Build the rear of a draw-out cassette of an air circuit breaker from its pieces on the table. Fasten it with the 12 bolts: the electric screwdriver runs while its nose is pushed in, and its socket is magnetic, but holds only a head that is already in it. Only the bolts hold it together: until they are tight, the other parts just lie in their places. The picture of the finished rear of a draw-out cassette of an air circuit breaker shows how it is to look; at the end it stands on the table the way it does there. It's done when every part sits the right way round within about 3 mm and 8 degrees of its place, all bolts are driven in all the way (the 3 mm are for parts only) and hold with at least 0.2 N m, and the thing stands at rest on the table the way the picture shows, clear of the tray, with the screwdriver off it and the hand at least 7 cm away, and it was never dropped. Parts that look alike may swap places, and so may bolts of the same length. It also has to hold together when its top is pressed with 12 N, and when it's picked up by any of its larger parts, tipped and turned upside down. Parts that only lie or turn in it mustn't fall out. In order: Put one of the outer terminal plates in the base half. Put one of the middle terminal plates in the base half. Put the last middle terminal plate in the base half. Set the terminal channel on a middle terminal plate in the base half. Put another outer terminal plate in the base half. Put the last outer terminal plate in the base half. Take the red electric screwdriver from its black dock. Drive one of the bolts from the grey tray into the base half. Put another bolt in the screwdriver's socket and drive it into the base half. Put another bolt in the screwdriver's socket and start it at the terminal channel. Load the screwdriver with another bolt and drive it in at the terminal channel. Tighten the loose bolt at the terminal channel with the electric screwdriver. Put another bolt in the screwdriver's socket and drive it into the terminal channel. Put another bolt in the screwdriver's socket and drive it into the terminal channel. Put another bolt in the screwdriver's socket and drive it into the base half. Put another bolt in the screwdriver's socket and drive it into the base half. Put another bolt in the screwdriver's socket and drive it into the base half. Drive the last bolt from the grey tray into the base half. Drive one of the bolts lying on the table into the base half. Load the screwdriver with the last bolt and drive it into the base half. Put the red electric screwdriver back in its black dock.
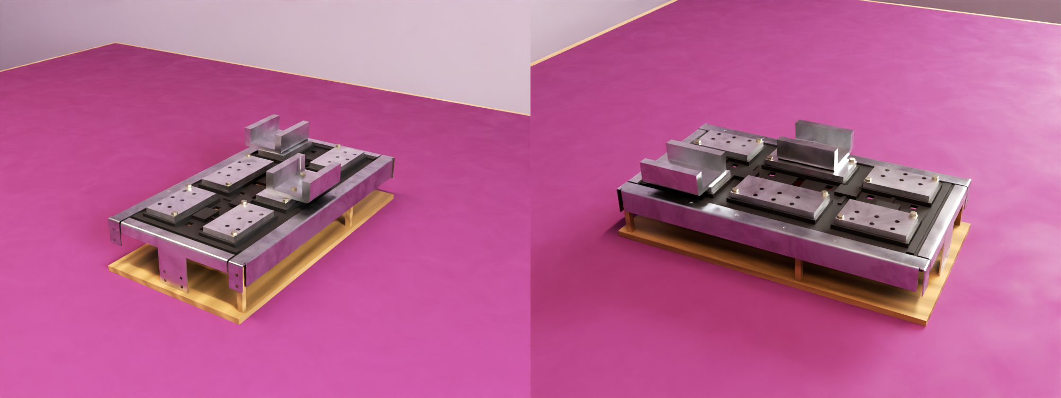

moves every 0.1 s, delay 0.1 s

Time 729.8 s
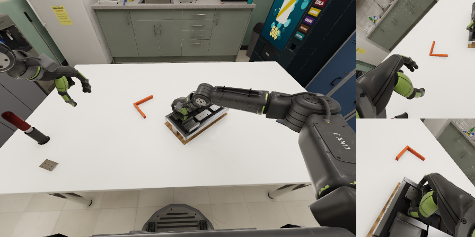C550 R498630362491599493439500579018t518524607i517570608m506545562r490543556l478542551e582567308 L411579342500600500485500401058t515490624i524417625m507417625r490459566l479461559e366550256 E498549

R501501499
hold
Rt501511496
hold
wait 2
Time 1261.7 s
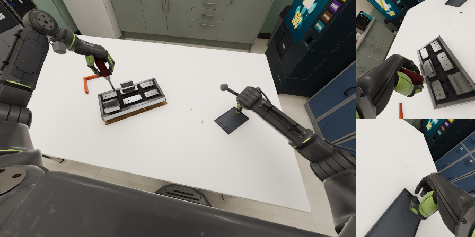C556 R574635353504600505566494575001t518535606i519558608m506543574r490541566l479539560e601593269 L418596374496600501415497447026t515478624i524437625m506437625r490457557l478458551e386574296 E512556

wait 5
L501499499t501475493i498512496m499513495
L501502499t502473492i498513496m499514494
L501504498t502472492
L500505499t502472491
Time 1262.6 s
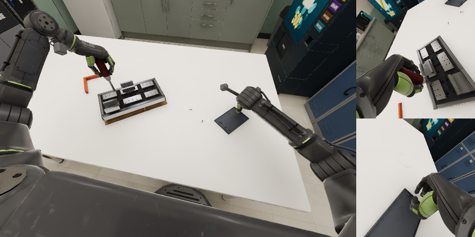C556 R574635353504600505566494575001t518535606i519558608m506543574r490541566l479539560e601593269 L418596374497600501415497447025t515478624i524438625m506437625r490457556l478458551e385574296 E512556

L500505499
hold
L501504499i498513495
hold
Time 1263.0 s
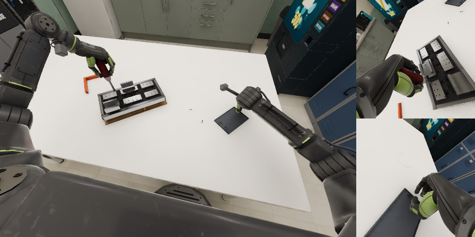C556 R574635353504600505566494575001t518535606i519558608m506543574r490541566l479539560e601593270 L418597375497600501415498447025t515477624i524438625m506437625r490457556l478458551e385574296 E512556

L500505499
L500505499
hold
Lt501472491
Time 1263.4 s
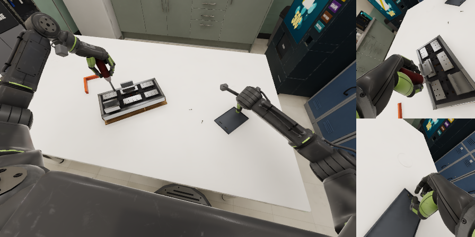C556 R574635353504600505566494575001t518535606i519558608m506543574r490541566l479539560e601593270 L418597375497600501415498447025t515477624i524438625m506437625r490457556l478458551e385575296 E512556

L501505499
hold
L500505499
L500505499
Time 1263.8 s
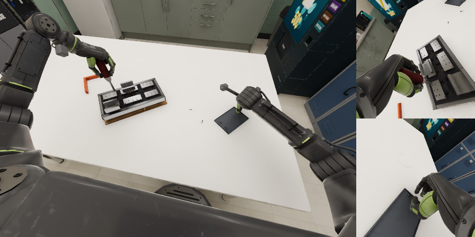C556 R574635353504600505566494575001t518535606i519558608m506543574r490541566l479539560e601593270 L418597375497600501415497447025t515478624i524438625m506437625r490457556l478458551e385575296 E512556

hold
hold
hold
Le504509500
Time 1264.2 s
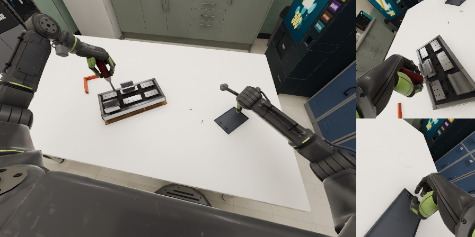C556 R574635353504600505566494575001t518535606i519558608m506543574r490541566l479539560e601593270 L418597375497600501415497447025t515478624i524438625m506437625r490457556l478458551e385575296 E512556

L500505499
hold
hold
hold
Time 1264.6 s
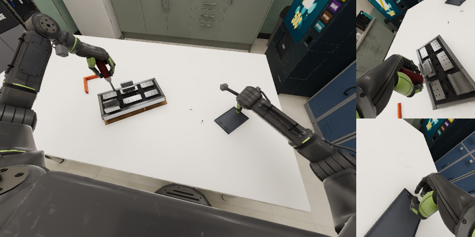C556 R574635353504600505566494575001t518535606i519558608m506543574r490541566l479539560e601593270 L418597375497600501415498447025t515478624i524438625m506437625r490457556l478458551e386576296 E512556

L501505499
hold
hold
L500505499
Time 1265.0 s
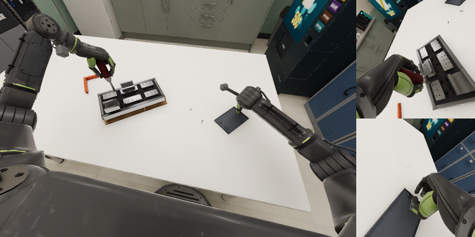C556 R574635353504600505566494575001t518535606i519558608m506543574r490541566l479539560e601593270 L418598375497600501415497447025t515478624i524438625m506437625r490457556l478458551e387576296 E512556

hold
hold
R500500500500501500500
R498503501500505500500
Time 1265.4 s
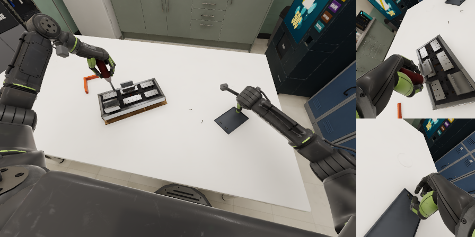C556 R574635353504600505566494575001t518535606i519558608m506543574r490541566l479539560e601593270 L418598375497600501415497447025t515478624i524438625m506437625r490457556l478458551e386576296 E512556

R497506502500509500500 L500505499
R495508504501511500500
R496509504501512500500
R497508502500508500500
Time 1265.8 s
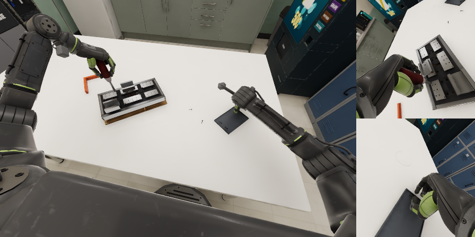C556 R573637354504600505574493567001t518535606i519558608m506543574r490541566l479539560e597595272 L418598375497600501415497447025t515478624i524438625m506437625r490457556l478458551e386576296 E512556

R498506500 L500505499
R497503497500501500500 Lm500513494
R497501496
R496499496e501498500
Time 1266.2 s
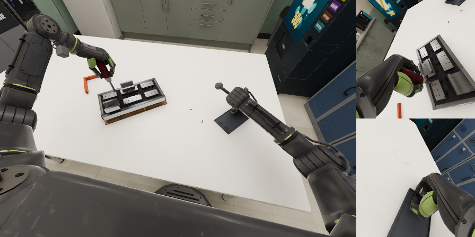C556 R571640355505600505579494561001t518535606i519558608m506543574r490541566l479539560e594596274 L418598375497600501415498447025t515478624i524438625m506437625r490457556l478458551e387576296 E512556

R496499495
R497499495 L501505498
R496499496
R497496497 L500505499
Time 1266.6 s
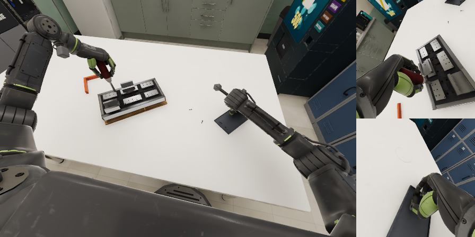C556 R570641353505600505579493561001t518535606i519558608m506543574r490541566l479539560e594597274 L418598375497600501415498447025t515478624i524438625m506437625r490457556l478458551e386577296 E512556

R498494498500497500500i500502500 L500505499
R502493498500489500500
R505492498501480499500t500499500i499502500 Lt496472491
R508493498502473499500 Lt494472491i498514495m500511495
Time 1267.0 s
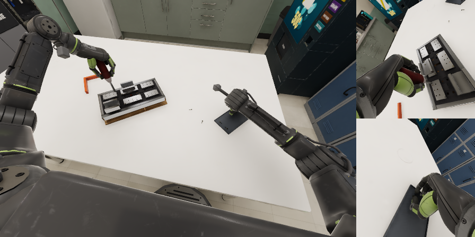C556 R569639352505600505574493567002t518535606i519560608m506543574r490541566l479539560e596596272 L418598375496600501416498446024t520477624i524437625m505438625r490457556l478458551e386577296 E512556

R508494498502470499500
R507495498501474500500
R505496499501480500500e519488486 Lt496472491
R503497500501489500500 L500506499
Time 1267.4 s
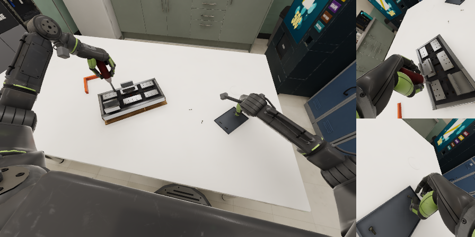C556 R572636352504600509543491590003t518534606i518561608m506543574r490541566l479539560e607592264 L418598375496600501416498446025t517478624i524438625m505438625r490456556l478458551e386577296 E512556

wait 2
R500500499
hold
Lt495472492
hold
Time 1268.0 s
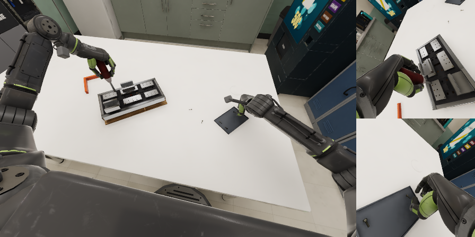C556 R572636352503599510534490594003t518534606i518561608m506543574r490541566l479539560e609590262 L418598375497600501416498447025t517478624i524438625m505438625r490456556l478458551e386577296 E512556

Lt495472491
hold
hold
hold
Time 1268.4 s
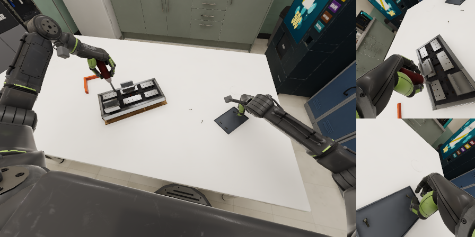C556 R572636352503599510534490594003t518534606i518561608m506543574r490541566l479539560e609590262 L418598375497600501416498447025t516478624i524438625m505438625r490456556l478458551e386577296 E512556

hold
hold
Lt495472491
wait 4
R499500499
R498502499 Lt495472491
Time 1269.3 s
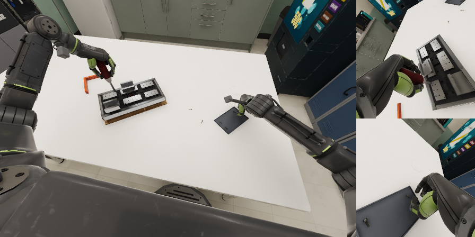C556 R572636352503599510534490594003t518534606i518561608m506543574r490541566l479539560e609590262 L418598375497600501416498447025t516478624i524438625m505438625r490456556l478458551e386577296 E512556

R496505499499500500500
R495508500498500501500
R495509500
R496508500
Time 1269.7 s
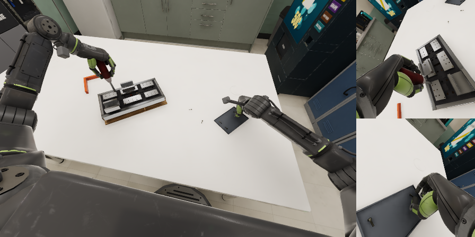C556 R571639352502600508534492594003t518534606i518561608m506543574r490541566l479539560e608591263 L418598375497600501416498447025t516478624i524438625m505438625r490456556l478458551e386577296 E512556

R497506500
R499503500500500500500 Lt494472491
R500502500
hold
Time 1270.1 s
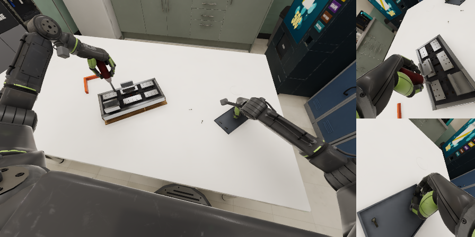C556 R570641352502600508534492594003t518534606i518561608m506543574r490541566l479539560e607592263 L418598375497600501416498447025t516478624i524438625m505438625r490456556l478458551e386577296 E512556

Lm501512495
Rt500499501
Li497513496
Lm499511495
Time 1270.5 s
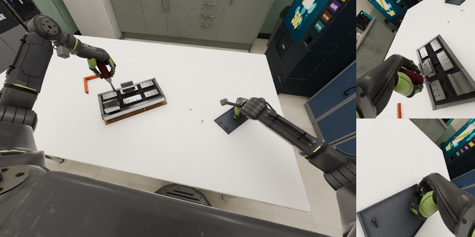C556 R570642352502600508534492594003t518534606i518561608m506543574r490541566l479539560e607592263 L418598375497600501416498447025t515478624i524438625m507437625r490456556l478458551e386577296 E512556

hold
R500500500
R500501500 Lm500512495
Lt496472491
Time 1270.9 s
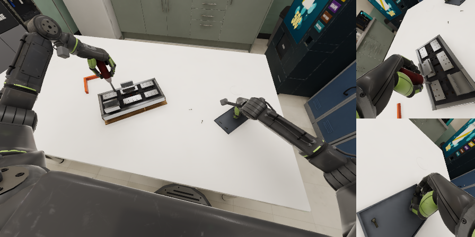C556 R570642352502600508534492594004t518533606i518561608m506543574r490541566l479539560e607592264 L418598375497600501415498447025t515478624i523438625m506437625r489456556l478458551e386577296 E512556

R500502499t500501500i500498500r500500499
Rt500504498i501496498m500500498r500500498l500500498
Rt501505498i501495497m500500497r500500497l501500497
R500501500t501506498i501495497m500500497r500500497
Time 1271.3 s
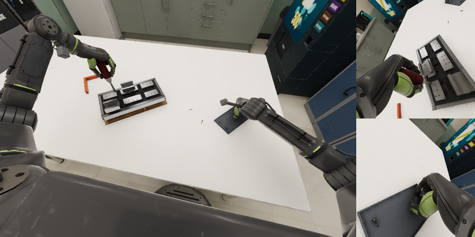C556 R570642352502600508534492594000t518535605i519558607m506543573r490541565l479539559e607592263 L418598375497600501416498447025t515478624i523438625m507437625r489456556l478458551e386577296 E512556

Rm500500497r500500497l501501497 Lm499511495
R500500500m500500497r500500497
R500501500t500502500i500498500m500500497l500500498
Rm500500497r499500497l500500498
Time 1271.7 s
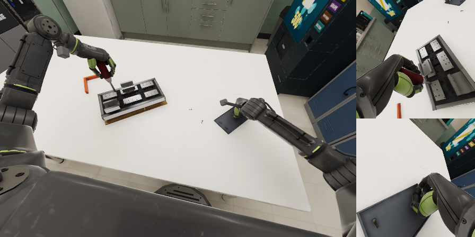C556 R570642352502600508534492594000t518540604i519555605m506543569r491541561l479540556e606593263 L418598375497600501415498447025t515478624i523438625m507437625r489456556l478458551e386577296 E512556

Rt500502500i500497500m500500497l500500498 Lm500512495
Rt500501501i500499501m500500497r500500497l500500498
R500502499t500497502i500502501m500501498r500501498l500501498
Rm500501501r500501500l500500501
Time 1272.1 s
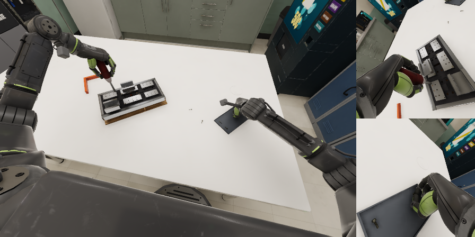C556 R570642352502600508534492594000t518540604i519554606m506544565r490540559l479540553e606593264 L418598375497600501415498447025t515478624i523438625m507437625r489456556l478458551e386577296 E512556

Rt500499501i500500501m500500504r500501503l500500502
Rt500502500i500497499m500500503r500500502
Rt500503499i500496498m500500499r500501499l500501499
Rm500500497
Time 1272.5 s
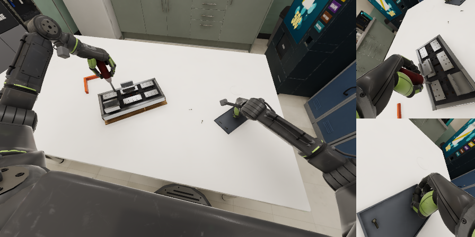C556 R570642352502600508534492594000t518540604i519554606m506544568r490541560l478540555e606593263 L418598375497600501416498447025t515478624i523438625m507437625r489456556l478458551e387577296 E512556

R501502499i501496499m500500497r500501497l500501498
Rt500501501i500498500m500501498l500500498 Lt497471491
R501502499499500500500l501500500
Rm500500501r500500501
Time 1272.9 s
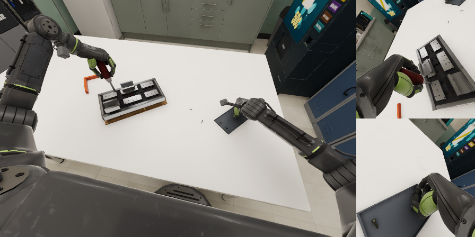C556 R570642353502600508534492594000t518540604i519554606m507545564r490542557l478541552e607593263 L418598375497600501416498447025t515478624i523438625m507437625r489456556l478458551e387577296 E512556

Rt500501500m500499502l501499502
Rr500499502e474543484
R500501499
R502500497t500502500 Li499512496
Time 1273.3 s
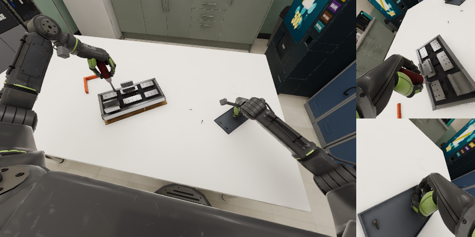C556 R569642353501600508533492594000t518541604i519554606m507544566r490542559l479540554e603598262 L418598375497600501415498447025t515478624i523438625m507437625r489456556l478458551e386577296 E512556

R502495499
R501490500
R500487500i500497499
R500489499t501503499i501496499r499501499l500501499
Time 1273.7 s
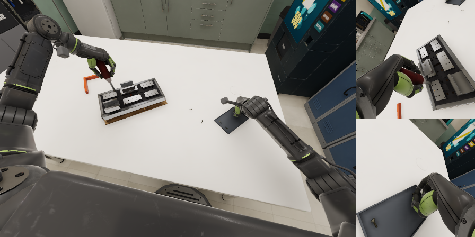C556 R570640352502600507534493594000t518541605i519554607m507544566r490541559l479540554e600603260 L418598375497600501416498447025t515478624i524438625m507437625r490455556l478458551e386577296 E512556

R500493499t501503498i501496498m500501499r499501498
Rt501504498i501496498m500501498l500501498
Rr500501498
Rm500500498r500501498 Lt498471491
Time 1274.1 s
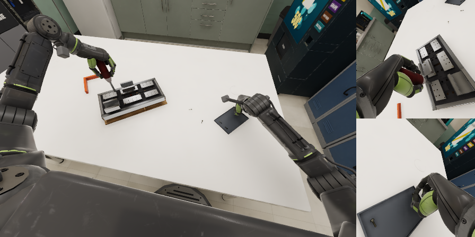C556 R570637352502600507534492594000t518541606i519553607m507545564r490542557l478541552e601602261 L418598375497600501416498447025t515478624i524438625m507437625r490455556l478458551e386577296 E512556

Rl500500499
hold
hold
hold
hold
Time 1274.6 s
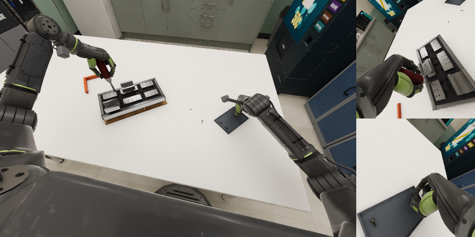C556 R570637352502600507534492594000t518541606i519553607m507545563r490543556l478541551e601602261 L418598375497600501416498447025t515478624i524438625m507437625r490455556l478458551e386577296 E512556

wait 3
Rt500505497
hold
Lt499471491
hold
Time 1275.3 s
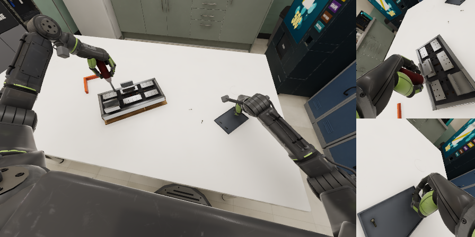C556 R570637352502600507534493594000t518541606i519553607m507545563r490543556l478541551e601602261 L418598375497600501415498447025t515478624i524438625m507437625r490455556l478458551e386577296 E512556

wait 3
Rt501505497 L500504498t498474492i497511496m499510496
L500501498t498476494i498510497m499509497
L500500499t499488498i499505499m499505499
Lt501500500i501500500m501500500r500500499
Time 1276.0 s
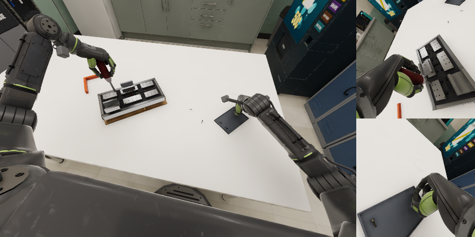C556 R570637352502600507534493594000t518541606i519553607m507545563r490543556l478541551e601602260 L418598375497600501415498447025t515478624i524438625m507437625r490456556l478458551e386576296 E512556

L500502498500500500500t500502500i500498500m501498500r500500499
Lt499504500i500496500m501496500r500499500
Lt499504500i500491500m500491500r500501502l500501501
R501499499 Lt499502500i500491500m499491500r500503506l500500503
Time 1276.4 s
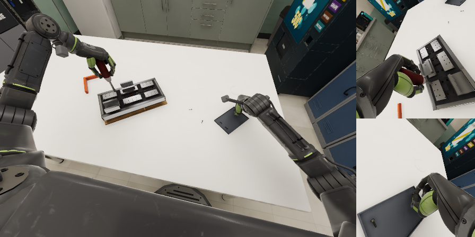C556 R570637352502600507534493594000t518541606i519553607m507545563r490543556l478541551e601602260 L418598375497600501415498447031t516481624i524436625m508435625r490456556l478458551e386576296 E512556

Li499494500m499495500r501505507l501502505
Lt499499500i499498500r500502507l500501503
Ri500497499 Lt499498500r500501506l501502504
L499503499498500501500r500501507
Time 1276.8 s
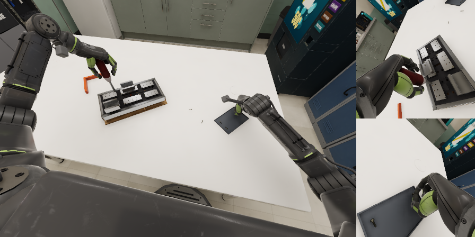C556 R570637352502600507534493594000t518541606i519553607m507545563r490543556l478541551e601602260 L418598375497600501415498447041t515484624i524428625m507427625r490460563l478460555e386576296 E512556

L499503498498500502500t500498500r500501507l501501503
L499502498498500502500
Lt500498500r501500500l500500502
Lr500500498
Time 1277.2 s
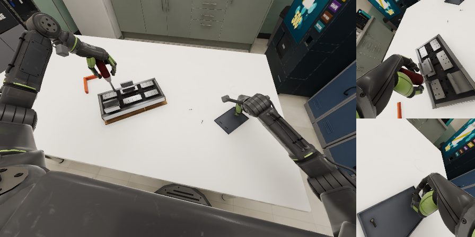C556 R570637352502600507534493594000t518541606i519553607m507545563r490543556l478541551e601602260 L417598375495600499416495447039t515482624i524428625m507428625r490461570l479461559e387576297 E512556

hold
Lt499500500i500505500m500505500r500499496
Lt500501500
Li500505500m500506500
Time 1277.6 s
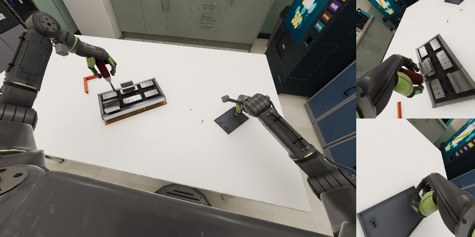C556 R570637352502600507534493594000t518541606i519553607m507545563r490543556l478541551e601602260 L417598375495600499416495447038t515481624i524428626m507428626r490460569l479461560e387576297 E512556

Li500506500m500506500
Li500505500m500506500
Li500506500m500501499
Lt500494499i500502499m499503498
L500503498t500488498i499504498m499506497r500500497l500500498
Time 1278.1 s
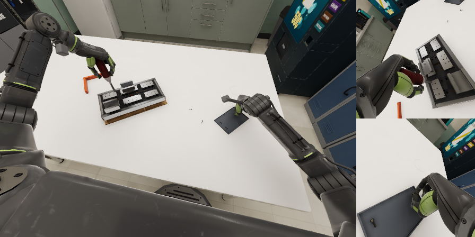C556 R570637352502600507534493594000t518541606i519553607m507545563r490543556l478541551e601602260 L417597375495600499416496447032t515482624i524435626m507434626r490460567l479461560e387576297 E512556

Lt501482497i499507497m499509497l501500497
Li498509497m500509496r500500497
Lm500509497r500500497l501499497
Lr500500497
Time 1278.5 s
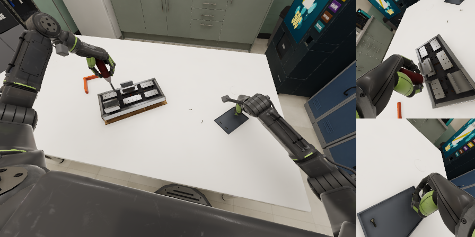C556 R570637352502600507534493594000t518541606i519553607m507545563r490543556l478541551e601602260 L417598375495600499416496447027t516477624i523436625m506435625r490460565l479461557e387576297 E512556

Lr500500497l501500498
Lr500500497l500500498
Lr500500497l500500498
Ll500500498
Lr500500497l500499498
Lt500487498l500499498
Lr500500497
Lt500487497l500499498
Lr500499497
Ll500499499
